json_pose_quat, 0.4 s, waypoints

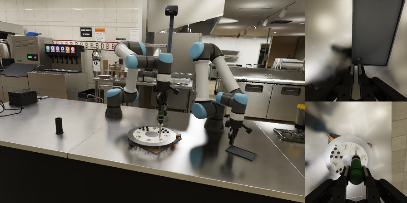R 472 65 247, 0 -1 -100, 98 -20 1, 30. L 341 498 39, -2 -3 -100, 88 -47 0, 8. Camera 1476 231 532, -95 -21 -25, -23 97 5
{"right": {"position": [0.472, 0.065, 0.247], "rotation": [0.007, 0.776, 0.631, -0.004], "gripper": 0.030}, "left": {"position": [0.341, 0.498, 0.039], "rotation": [0.007, 0.857, 0.516, -0.016], "gripper": 0.008}}

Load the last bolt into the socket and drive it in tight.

{"right": {"position": [0.471, 0.064, 0.240], "gripper": 0.000}, "left": {"position": [0.346, 0.507, 0.032], "rotation": [0.007, 0.851, 0.525, -0.015]}}
